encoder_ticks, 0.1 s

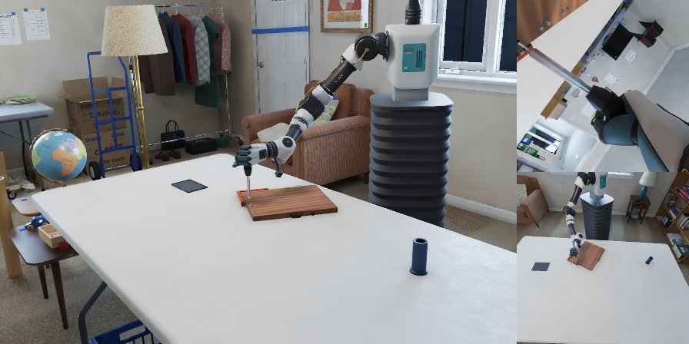R joints -7 43 62 -77 -39 46, 392 -691 178, 3 -100 -3, 100 3 1, 0, tips 35 64 102, 20 38 68, 6 37 67, -10 34 62, -23 34 57. Torso joints 420. Base. Camera 2206 -254 692, -94 -17 -29, -17 98 -4
1970,2538,2755,1167,1604,2570,0,35,64,102,20,38,68,6,37,67,-10,34,62,-23,34,57,420,0,0,2048

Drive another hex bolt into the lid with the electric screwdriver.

1977,2536,2747,1164,1610,2572,0,35,65,102,21,47,58,6,45,57,-10,43,52,-24,43,51,420,0,0,2048
